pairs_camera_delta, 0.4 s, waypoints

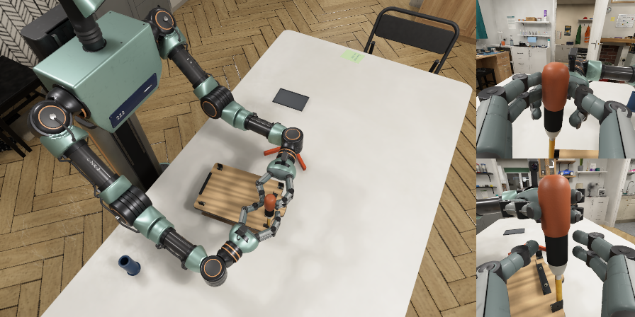R 89 158 945, 66 -63 40, 75 51 -42, 44, tips 0 -31 145, 12 30 147, -12 30 146. L 94 123 914, -37 77 -53, -93 -27 25, 28, tips 0 22 145, 12 -23 146, -12 -23 146. Base. Camera 1088, -5 -56 -83

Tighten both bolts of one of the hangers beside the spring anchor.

R: position x=+0 y=+1 z=+2 grip=-12 thumb thumb_x=+0 thumb_y=+6 thumb_z=+0 index index_x=+0 index_y=-8 index_z=+0 middle middle_x=+0 middle_y=-7 middle_z=+0 | L: position x=+1 y=+1 z=+2 rotation rx=+0.0 ry=+0.0 rz=-0.1 grip=-15 thumb thumb_x=+0 thumb_y=-31 thumb_z=-15 index index_x=+0 index_y=+25 index_z=-10 middle middle_x=+0 middle_y=+24 middle_z=-9 | base forward=+0 left=+0 turn_left=+0.0
